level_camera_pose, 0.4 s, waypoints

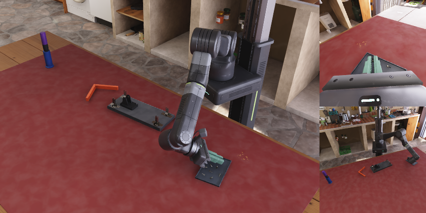R 229 932 941, 85 53 8, 9 0 -100, 6. Base. Camera 971, 0 59 81, 100 0 0
R557733485585553508509500400006 B500500500

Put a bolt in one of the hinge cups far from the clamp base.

R556726486583555508509501400000
